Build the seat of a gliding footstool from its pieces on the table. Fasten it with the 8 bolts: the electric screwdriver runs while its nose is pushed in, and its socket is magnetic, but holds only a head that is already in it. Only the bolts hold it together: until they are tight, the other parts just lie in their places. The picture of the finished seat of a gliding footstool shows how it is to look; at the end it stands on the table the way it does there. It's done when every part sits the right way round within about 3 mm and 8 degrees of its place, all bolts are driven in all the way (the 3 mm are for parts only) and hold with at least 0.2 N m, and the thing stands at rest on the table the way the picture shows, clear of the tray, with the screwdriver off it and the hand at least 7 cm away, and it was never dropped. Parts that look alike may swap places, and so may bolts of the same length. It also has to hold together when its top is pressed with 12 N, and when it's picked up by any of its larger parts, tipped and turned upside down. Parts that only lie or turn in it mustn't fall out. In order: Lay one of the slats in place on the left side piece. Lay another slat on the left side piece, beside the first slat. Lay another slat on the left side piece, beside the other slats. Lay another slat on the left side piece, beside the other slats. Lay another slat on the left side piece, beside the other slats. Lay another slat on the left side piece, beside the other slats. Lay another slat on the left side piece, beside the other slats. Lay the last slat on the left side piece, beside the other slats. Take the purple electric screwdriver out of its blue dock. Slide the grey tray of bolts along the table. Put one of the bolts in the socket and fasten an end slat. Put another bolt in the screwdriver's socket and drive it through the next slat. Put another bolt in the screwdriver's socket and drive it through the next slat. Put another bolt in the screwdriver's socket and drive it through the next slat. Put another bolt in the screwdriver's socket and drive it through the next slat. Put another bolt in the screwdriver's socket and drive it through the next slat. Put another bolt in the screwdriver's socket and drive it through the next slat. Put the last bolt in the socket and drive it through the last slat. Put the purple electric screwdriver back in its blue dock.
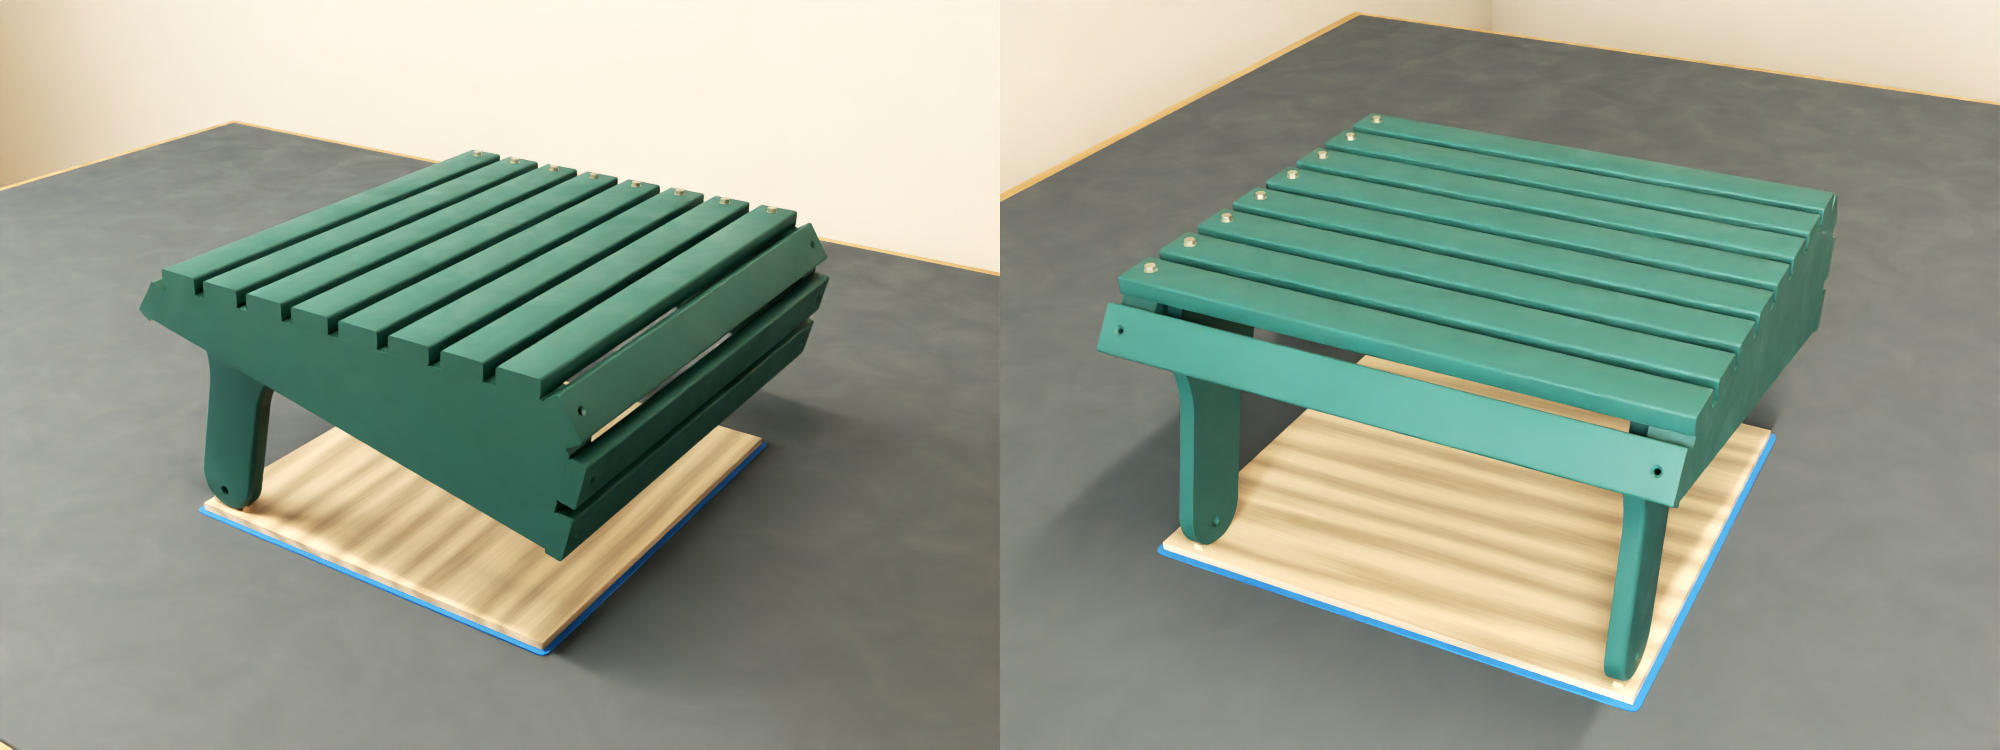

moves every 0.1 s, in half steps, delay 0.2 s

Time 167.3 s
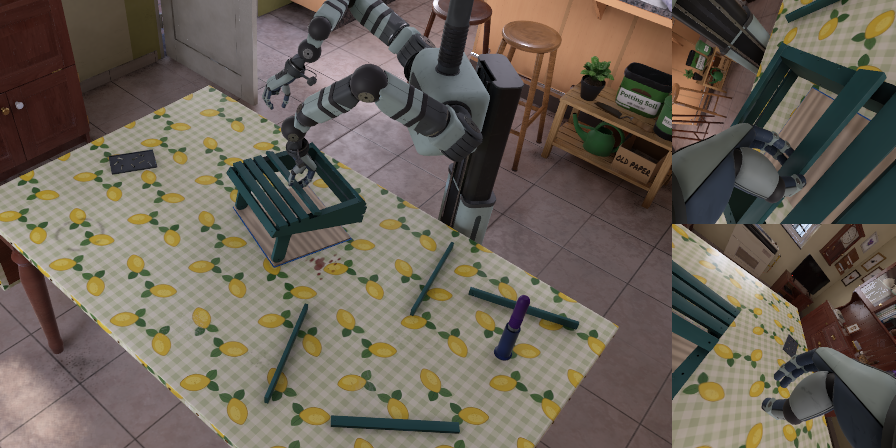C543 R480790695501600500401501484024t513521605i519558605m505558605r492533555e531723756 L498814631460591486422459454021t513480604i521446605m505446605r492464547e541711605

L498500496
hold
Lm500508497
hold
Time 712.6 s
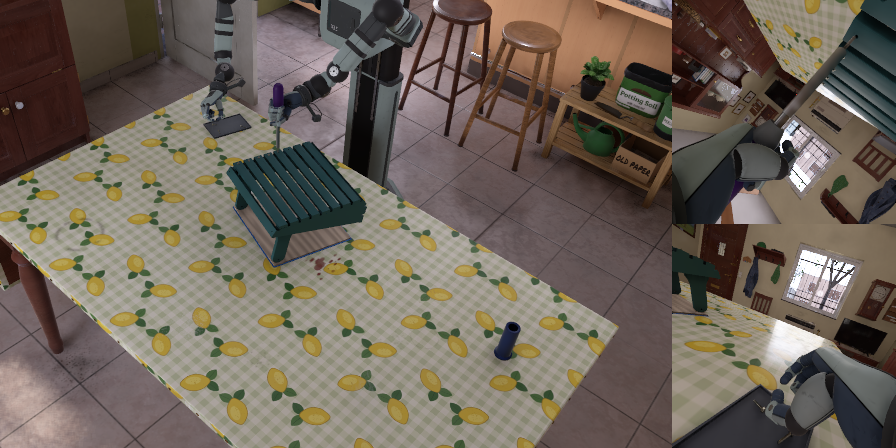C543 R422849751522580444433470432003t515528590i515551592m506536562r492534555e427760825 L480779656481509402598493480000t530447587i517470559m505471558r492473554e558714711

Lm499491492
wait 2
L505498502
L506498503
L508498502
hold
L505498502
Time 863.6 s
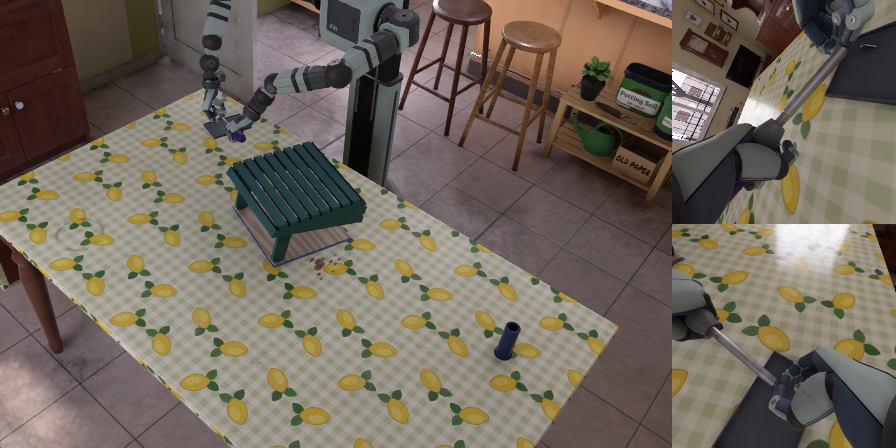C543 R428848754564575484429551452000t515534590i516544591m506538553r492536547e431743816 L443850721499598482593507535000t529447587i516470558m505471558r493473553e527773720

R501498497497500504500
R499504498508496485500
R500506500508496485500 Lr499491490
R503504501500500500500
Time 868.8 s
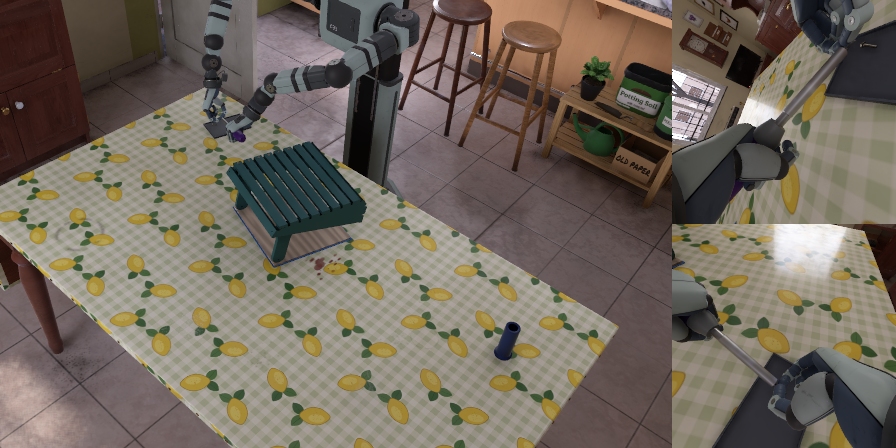C543 R428848754562577482427547451000t516534590i516544591m506538553r492536547e431742816 L443850721499598481593507535000t530447587i517470559m505471558r492473554e527773720

Rt500498500i500501500
Rt500497500i500503500 Li500492489
Rt500496500i500504500
Ri500504500m500500502r500499502
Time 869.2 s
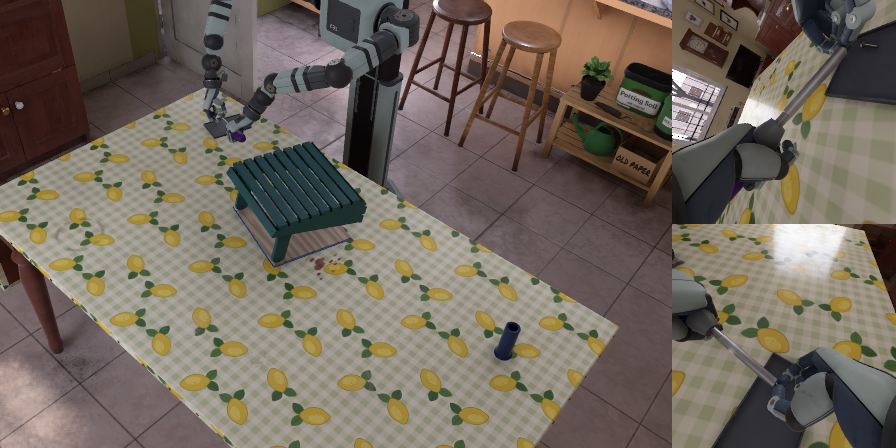C543 R428848754562577482427547452000t516532590i516545591m506538553r492536547e431742816 L443850721499598481593507535000t530447587i517470559m505471558r492473554e527773720

Rt499498500i499503500m500500505r500499504
Rr500498505 Li501492489
Rt499499500m500500505r500499505
Rm500500505r500499504
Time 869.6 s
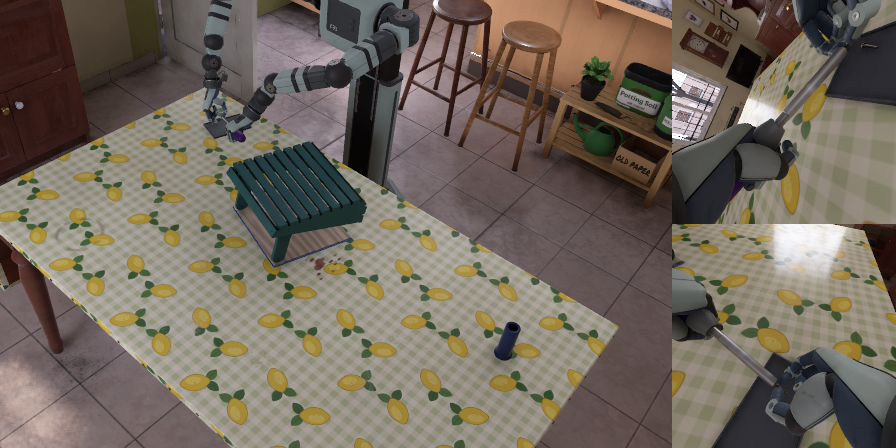C543 R428848754562577482427547452002t515529590i515550591m506537556r492535550e431742816 L442850721499598481593507535000t529447587i516470559m505471558r492473554e527773720

Rm500499503
Rm500499503
hold
Li502492489
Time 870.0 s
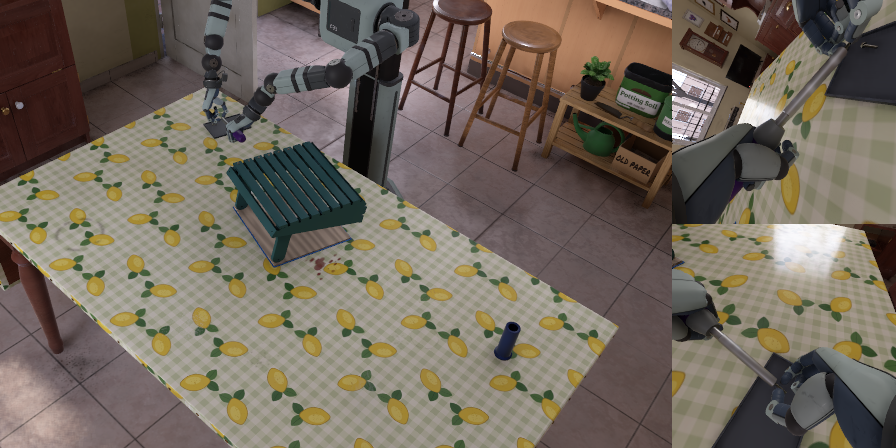C543 R428848754562577482427547452003t515528590i515550591m506537561r492533555e431742816 L443850721499598481593507535000t529447587i516470559m505471558r492473554e527773720

Rr500500501
hold
hold
hold
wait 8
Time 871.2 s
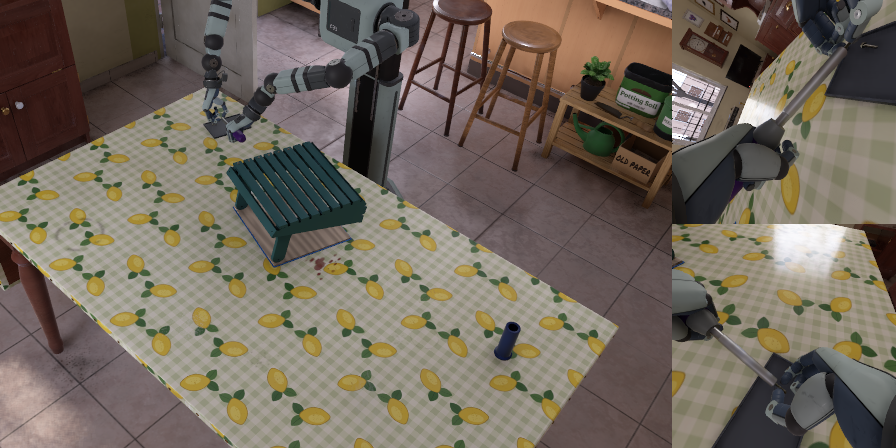C543 R428848754562577482427547452003t515528590i515550591m506536562r492533556e431742816 L443850721499598481593507535000t530447587i517470559m505471558r492473554e527773720

hold
Li501492490
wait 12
Li501492489
hold
hold
hold
hold
hold
hold
L504496500
L508494489
L514488475
L522480461496504502500
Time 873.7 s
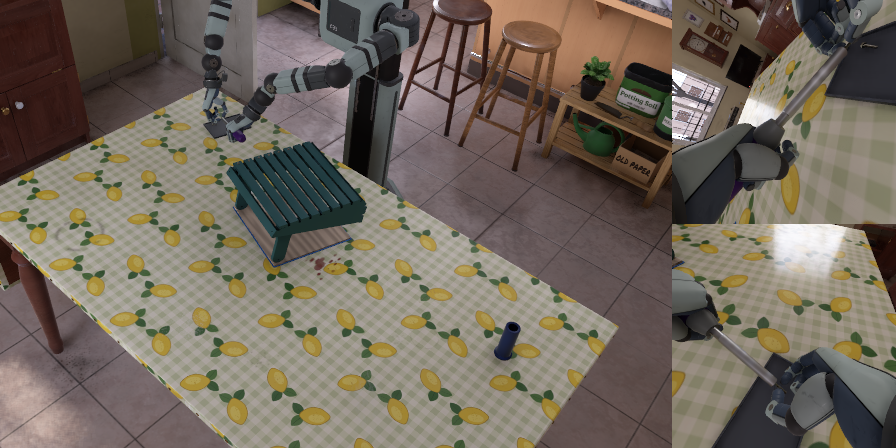C543 R428848754562577482427547452003t515528590i515550591m506536562r492533556e431742816 L443850721499598481593507535000t530447587i517470559m505471558r492473554e527773720

L526472456491510505500
L530468459486516508500
L530466468481522510500
L531464474477526512500
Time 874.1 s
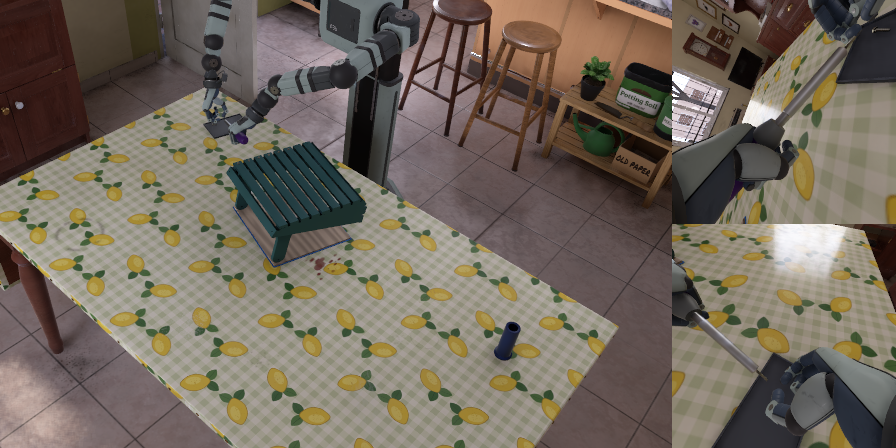C543 R428848754562577482427547452003t515528590i515550591m506536562r492533556e431742816 L446847714497598478594510532000t530447587i517470559m505471558r492473554e532770714

L532462476476526511500e546472464
L532460476476526511500
L534456475476528511500
L533448473477528512500
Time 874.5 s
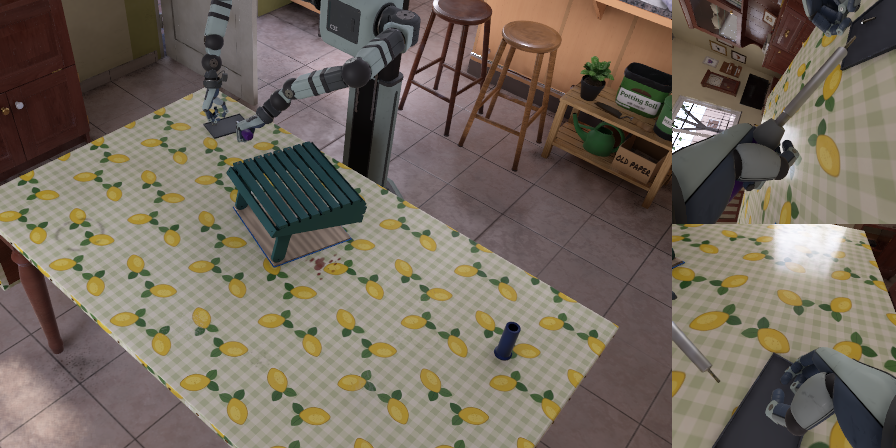C543 R428848754562577482427547451003t515528590i515550591m506536562r492533556e431742817 L451840707485592465597520513000t530447587i517470559m505471558r492473554e541763706

L536446474477526512500
L537442471477526512500
L536440469477526512500
L537440467476526511500
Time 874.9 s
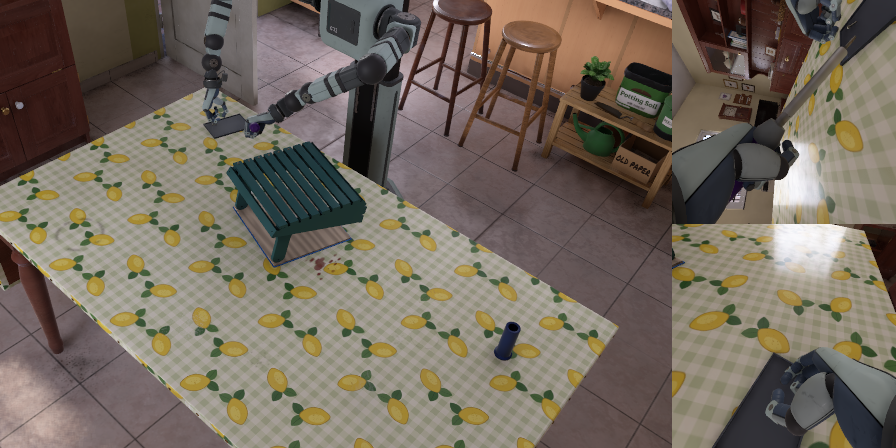C543 R428848754562577482427547452003t515528590i515550591m506536562r492533556e431742817 L458830701470583454595529489000t530447587i517470558m505471558r492473554e552755700

L537438467476526511500
L538434468477528512500e564478488
L538432473477528512500
L539430475476526511500
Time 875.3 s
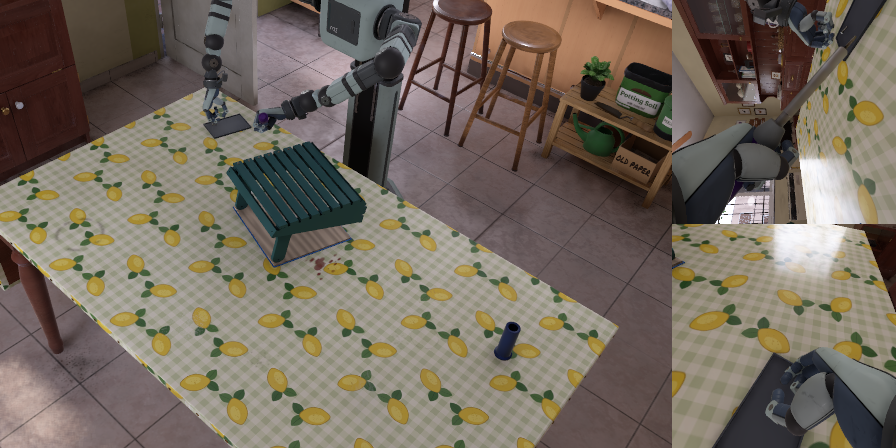C543 R428848754562577482427547452003t515528590i515550591m506536562r492533556e431742817 L464817694454572447589532466000t530447587i517470558m505471558r492473554e564747697

L538432473476526511500
L537430471476526511500
L536432469476526511500
L536432469476526511500
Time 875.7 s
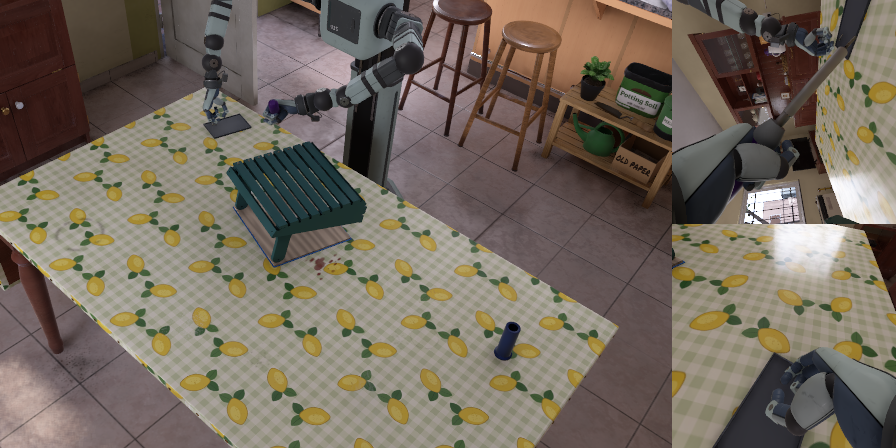C543 R428848754562577482427547452003t515528590i515550591m506536562r492533556e431742816 L471803688438558447577531445000t530447587i517470558m505471558r492473554e578742696

L536434469476528511500
L533438473477526512500e537498505
L531444474478526510500m501491492
L529448473478526510500
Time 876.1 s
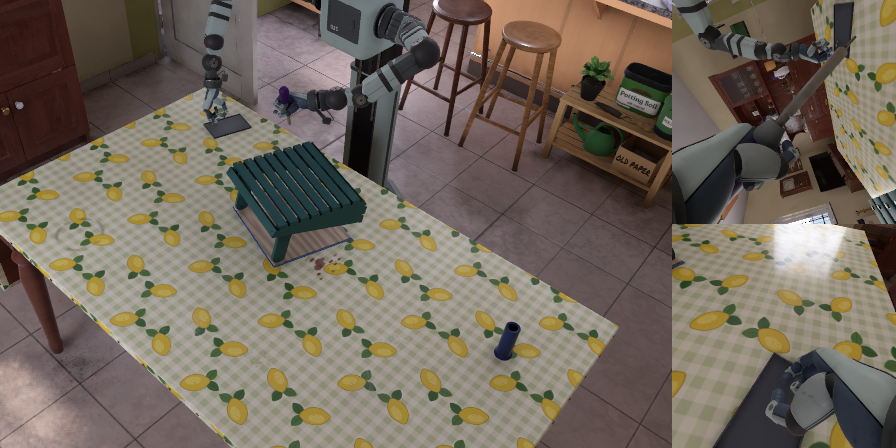C543 R428848754561577482427547452003t515528590i515550591m506536562r492533556e431742816 L478788681424542451562525426000t530447587i517470558m505471558r492473554e589738697

L527452474476526511500
L525458475476526511500m500491492
L524462478476526511500
L521470480478526510500
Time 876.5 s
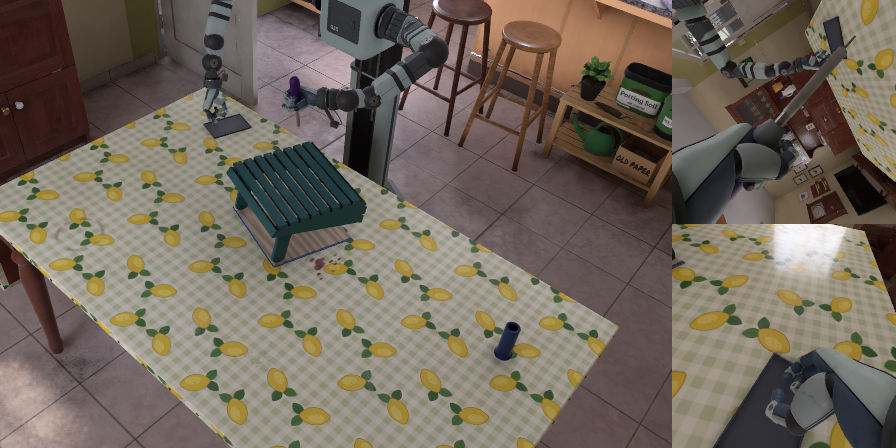C543 R428848754561577482426547452003t515528590i515550591m506536562r492533556e431742817 L484777675413528460545516412000t530447587i517470558m505471558r492473553e594738698

L517478484478526510500
L514490488480522509500m499491492
L510496490481518508500
L506510494487514505500
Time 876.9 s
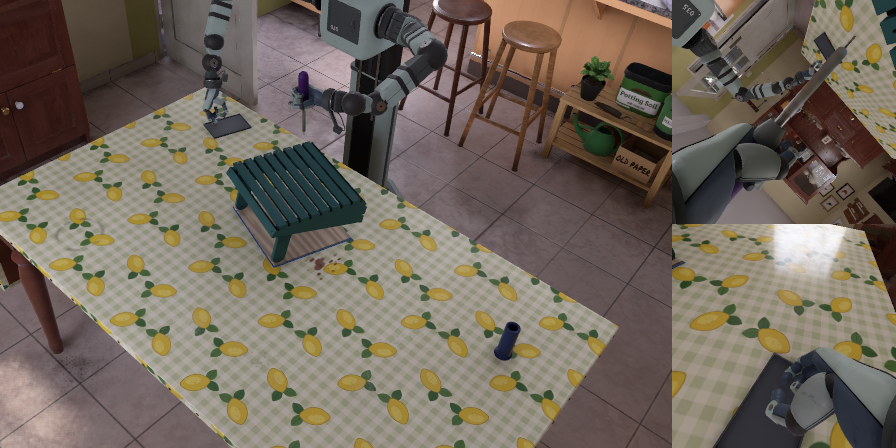C543 R428848754561577482426547452003t515528590i515550591m506536562r492533556e431742817 L488771671405516474526503404000t530447587i517470558m505471558r492473553e593740697

L505522497490510503500
L504526500496506502500
L504522503
hold
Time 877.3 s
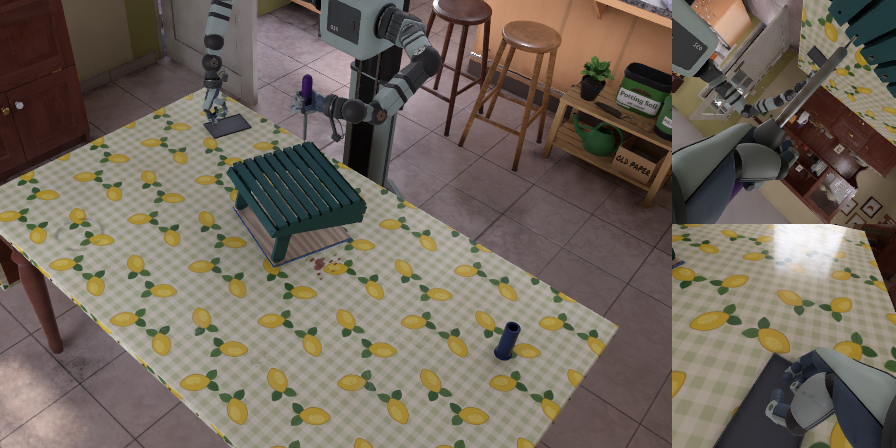C543 R428848754561577482426547452003t515528590i515550591m506536562r492533556e431742817 L490773669402509483516493402000t530447587i517470558m504471558r492473553e589745696

L500502504499500498500
hold
hold
hold
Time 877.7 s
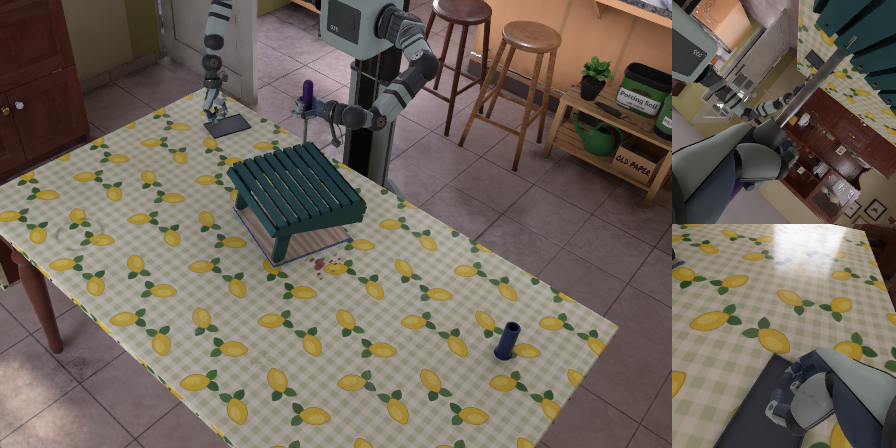C543 R428848754561577482426547452003t515528590i515550591m506536562r492533556e431742817 L490776669402508485515493401000t530447587i517470558m504471558r492473553e588748695

hold
hold
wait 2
Lr500491490
hold
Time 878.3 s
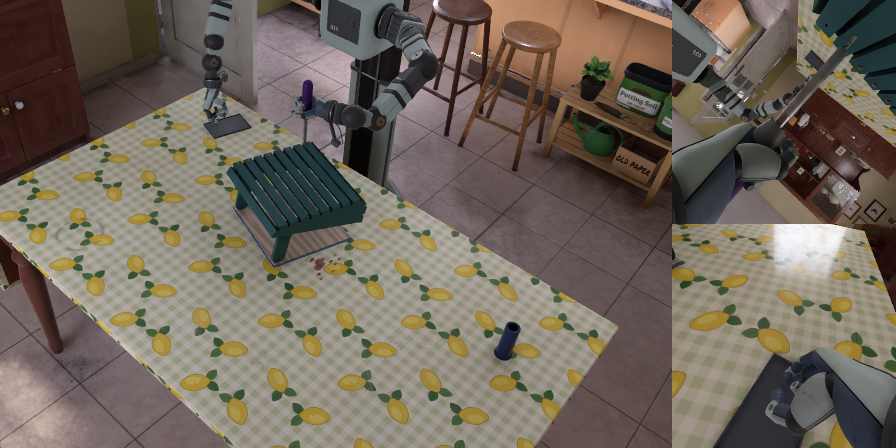C543 R428848754561577482426547452003t515528590i515550591m506536562r492533556e431742817 L490776669402508485515493401000t530447587i517470558m504471558r492473553e588747695

Lm500491493
Li501491490
hold
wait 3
Lm500491492r499491490
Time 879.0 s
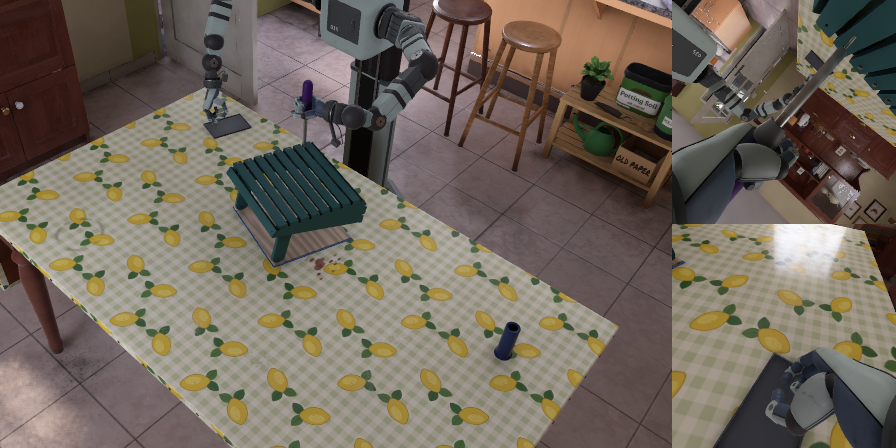C543 R428848754561577482426547452003t515528590i515550591m506536562r492533556e431742817 L490776669402508485515493401000t529447587i516470559m505471558r493473554e588747695

hold
hold
hold
hold
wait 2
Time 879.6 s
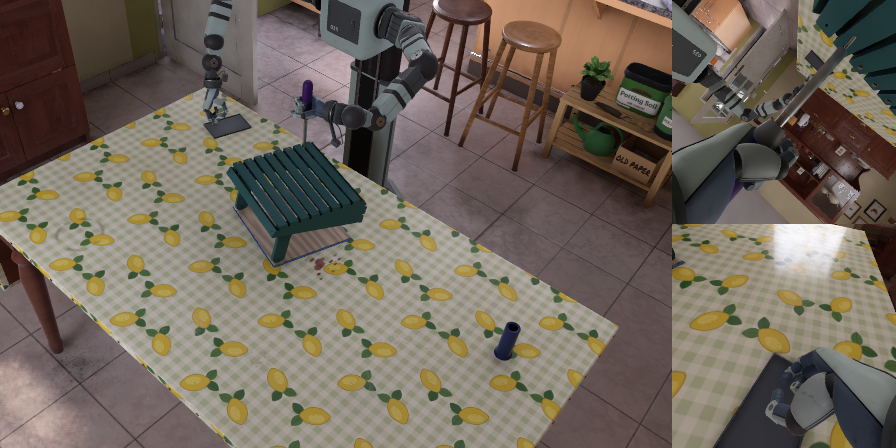C543 R428848754561577482426547452003t515528590i515550591m506536562r492533556e431742817 L490776669402508485515493401000t529447587i516470559m505471558r493473554e588747695

Li501492489
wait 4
Lr499492490
hold
L499498507
L497498511
L493498513
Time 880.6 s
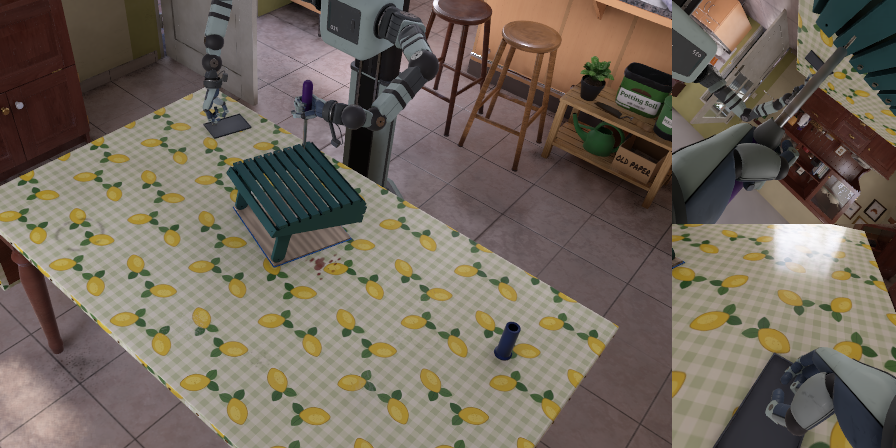C543 R428848754561577482426547452003t515528590i515550591m506536562r492533556e431742817 L490776669402508485515493401000t529447587i516470558m505471558r492473554e588747695

L493498513
L495500512
L495500512
L495498512
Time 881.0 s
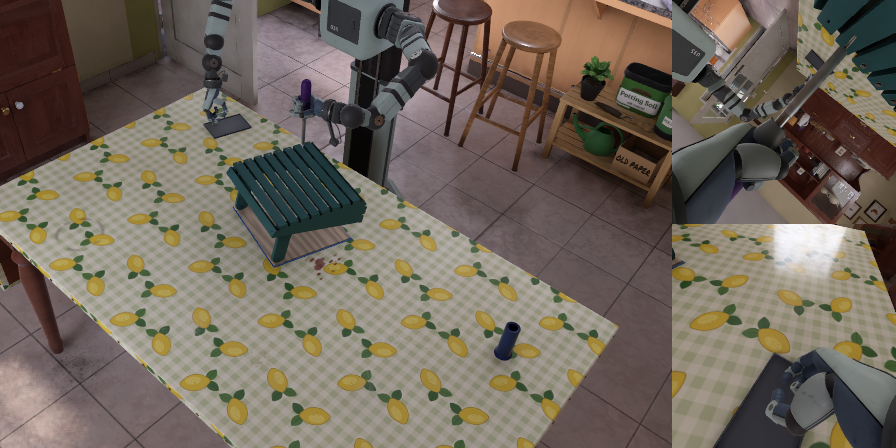C543 R428848754561577482426547452003t515528590i515550591m506536562r492533556e431742817 L488777671402509485515493401000t529447587i516470558m505471558r492473554e588747695

L497498511
L496498509
L494498510i502492489
L494498510
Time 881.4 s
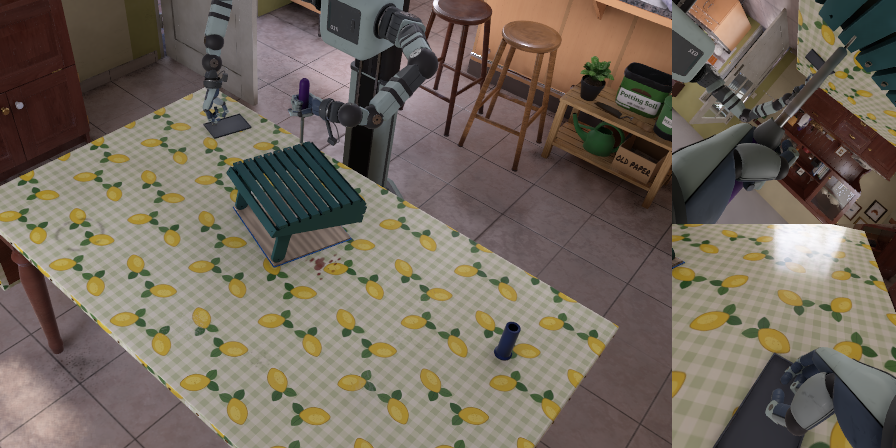C543 R428848754561577482426547452003t515528590i515550591m506536562r492533556e431742817 L487777672402508485515493401000t529447587i516470558m505471558r492473554e587746695

L494498510
hold
L498500505
L500502504
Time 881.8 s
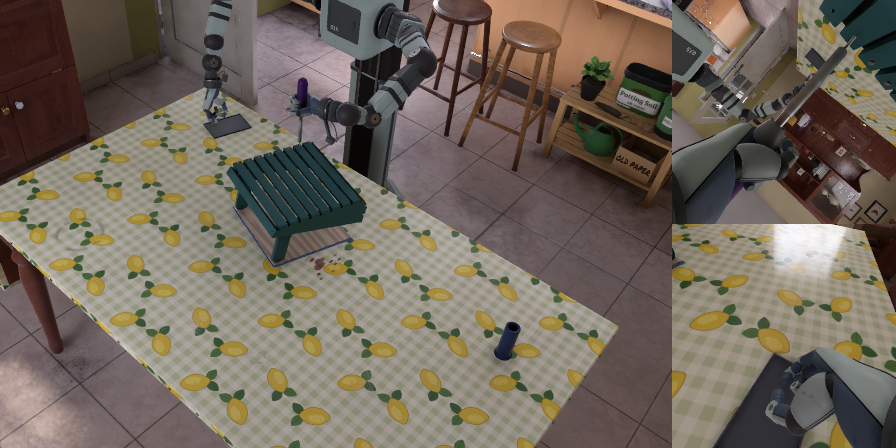C543 R428848754561577482426547452003t515528590i515550591m506536562r492533556e431742817 L486777673402508485515493401000t530447587i517470558m505471558r492473554e586745695

hold
L501500506
hold
L501498506i501492490
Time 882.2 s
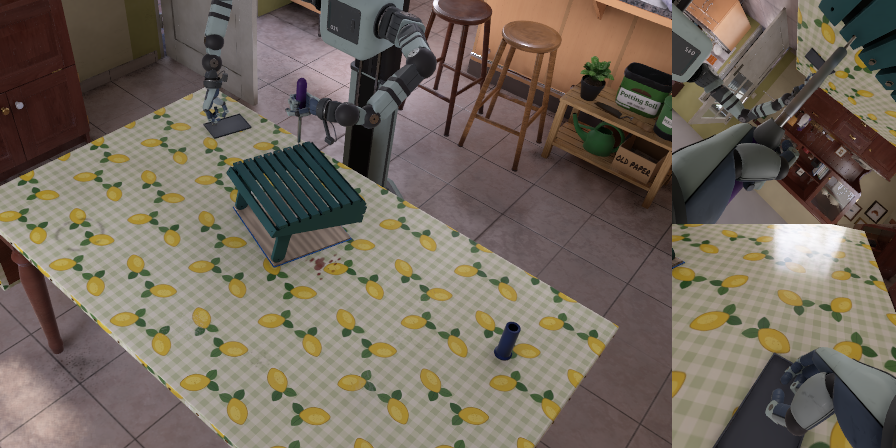C543 R428848754561577482426547452003t515528590i515550591m506536562r492533556e431742817 L485778674402508485515493401000t530447587i517470558m505471558r492473554e586746695

L500498504
L500500504
hold
L500498504
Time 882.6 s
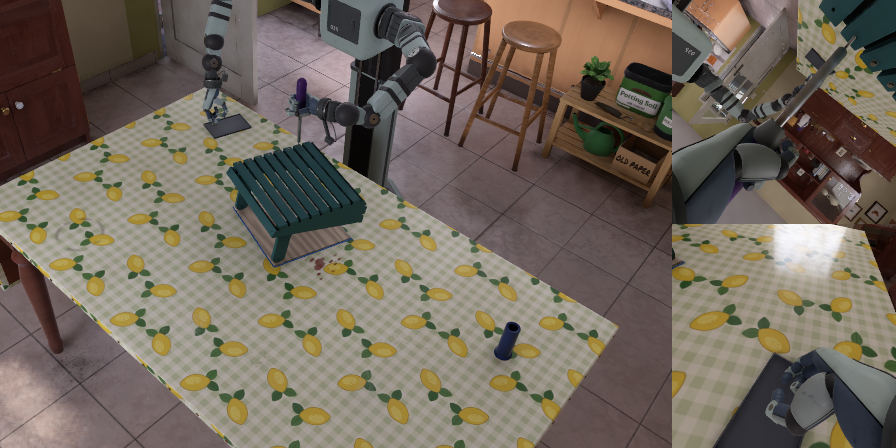C543 R428848754561577482426547452003t515528590i515550591m506536562r492533556e431742817 L485778674402508485515493401000t530447587i517470559m505471558r492473554e586745695

hold
L500498504
L500498504
Lm499491492
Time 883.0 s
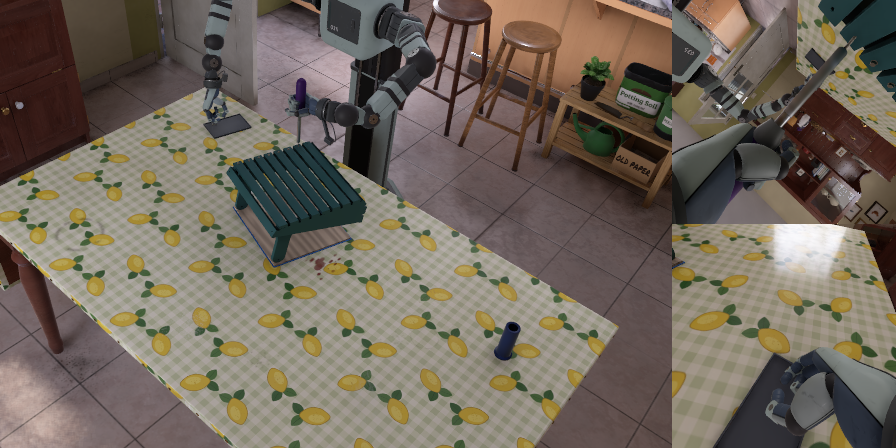C543 R428848754561577482426547452003t515528590i515550591m506536562r492533556e431742817 L485778675402508485515493401000t530447587i517470559m505471558r492473554e586745695

L502500504
L503500501
L503502501
L503502501i501492489m500491492
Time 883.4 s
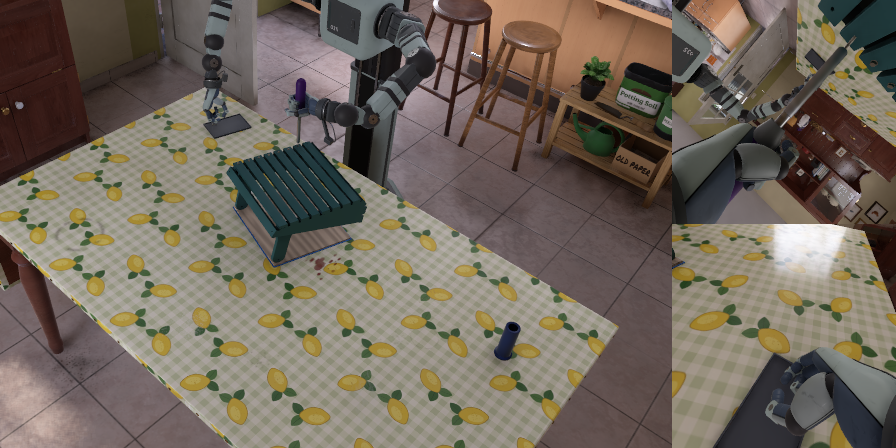C543 R428848754561577482426547452003t515528590i515550591m506536562r492533556e431742817 L485779675402509485515493401000t530447587i517470559m504471558r492473554e586745695

L502502504
L502502504
L502504504
hold
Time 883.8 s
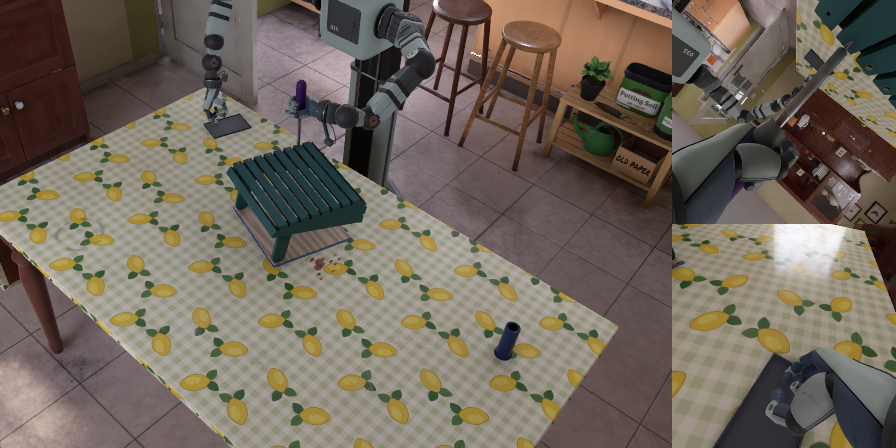C543 R428848754561577482426547452003t515528590i515550591m506536562r492533556e431742817 L485780674402508485515493401000t530447587i517470558m504471558r492473553e586746695

L502502504
Lm500491492
Lr499491490
hold
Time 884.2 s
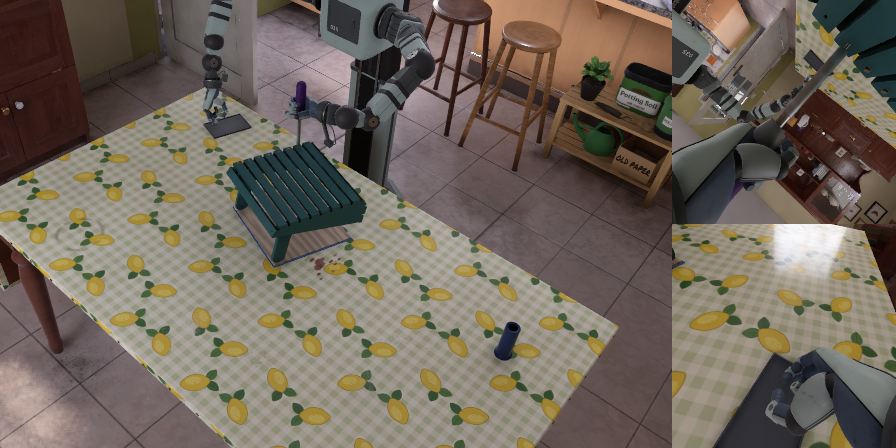C543 R428848754561577482426547452003t515528590i515550591m506536562r492533556e431742817 L485781674402508485515493401000t530447587i517470558m504471558r492473553e585747695

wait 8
L502498504
L502504504
L501510502
L501516502
hold
L503512501
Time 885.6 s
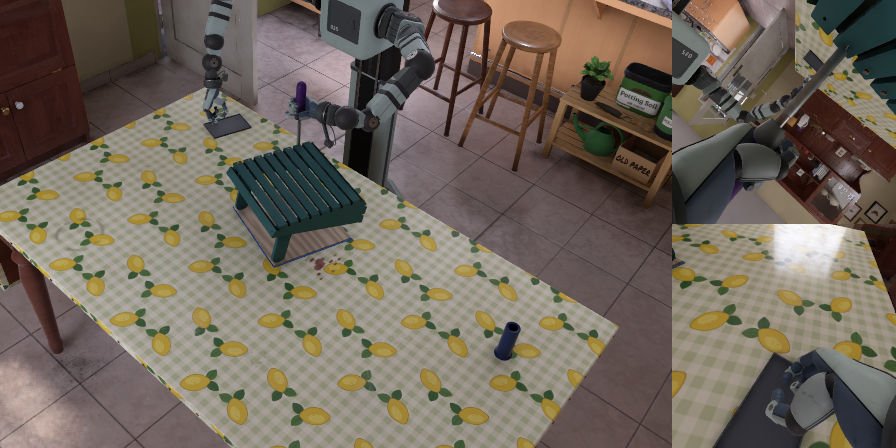C543 R428848754561577482426547452003t515528590i515550591m506536562r492533556e431742817 L485781674402508485515493401000t530447587i517470558m504471558r492473553e585747695

Lm501491492
hold
Lr500491490
hold
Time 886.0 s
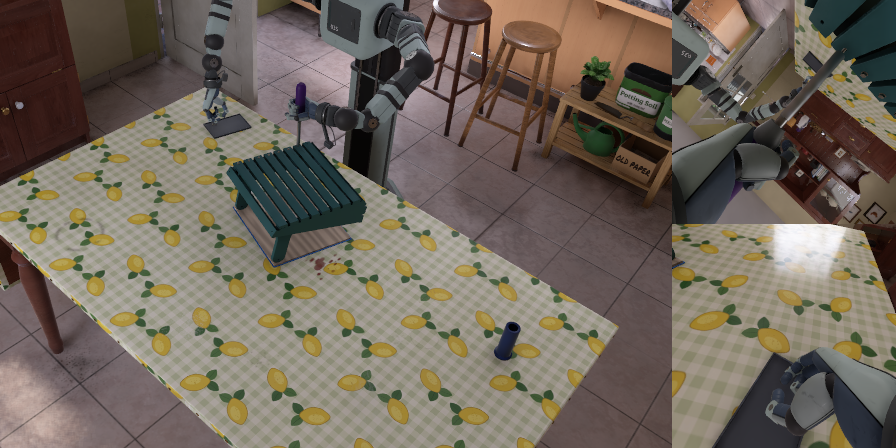C543 R428848754561577482426547452003t515528590i515550591m506536562r492533556e431742816 L485782674402509485515493401000t530447587i517470558m505471558r492473553e585748695

hold
hold
Lm500491493
Li501491490e481502499
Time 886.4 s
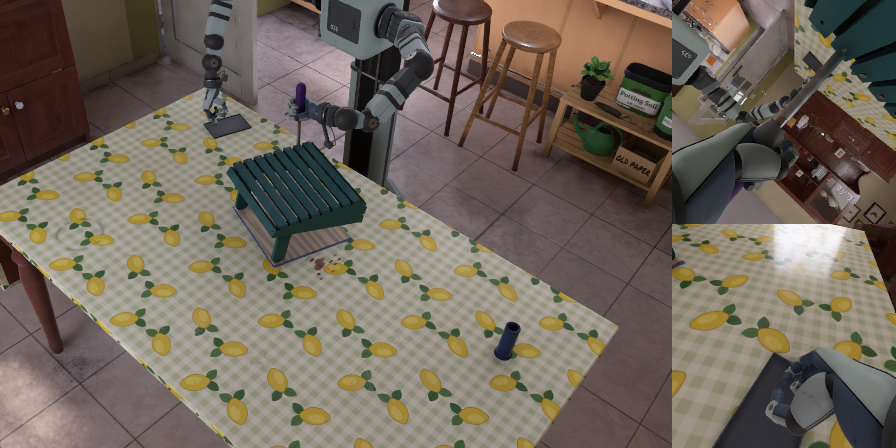C543 R428848754561577482426547452003t515528590i515550591m506536562r492533556e431742816 L485782674402509485515493401000t530447587i517470558m505471558r492473553e585748695

hold
Lm499491492
R501500502502502499500
R497500504503506496500
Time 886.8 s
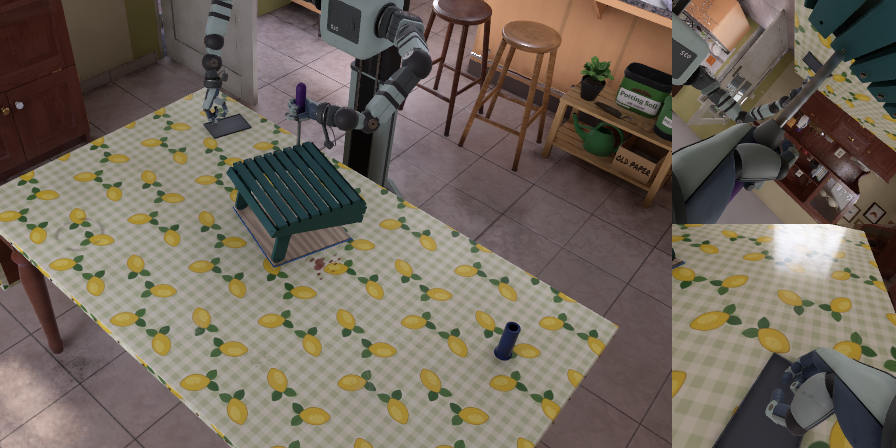C543 R428848754561577482426547452003t515528590i515550591m506536562r492533556e431742816 L485782674402509485515493401000t530447587i516470559m505471558r493473553e583747695

R494500506503510494500
R493502508506516490500
R493500508509522488500
R494500510514528488500
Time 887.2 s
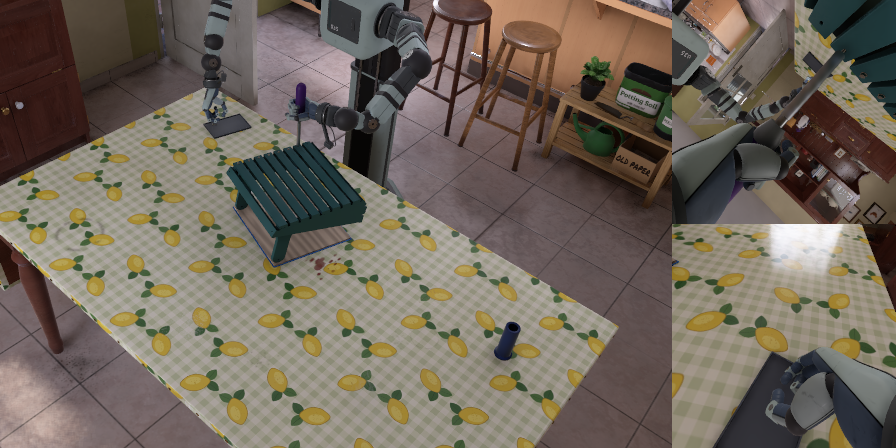C543 R427848755563575481426550455003t515528590i515550591m506536562r492533556e431743817 L485782674402509485515493401000t529447587i516470559m504471558r493473553e583747695

R495498512516530487500
R495498512517532489500
R495498512519532490500
R497496511521532493500 Li501492489
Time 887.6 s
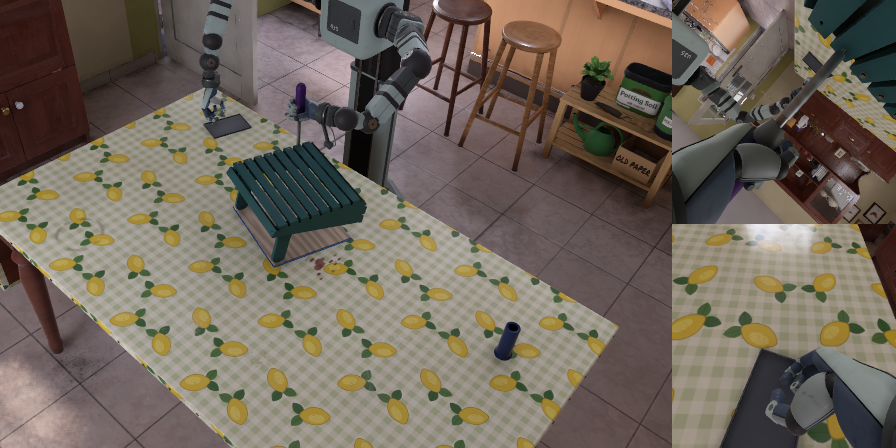C543 R426848756565572475424560474003t515528590i515550591m506536562r492533556e431742817 L485782674402509485515493401000t529447587i516470559m504471558r493473553e583747695

R497496511522530495500 Lm501491492
R498496508523530497500
R498496508524530498500
R497494506525530500500 L504510503
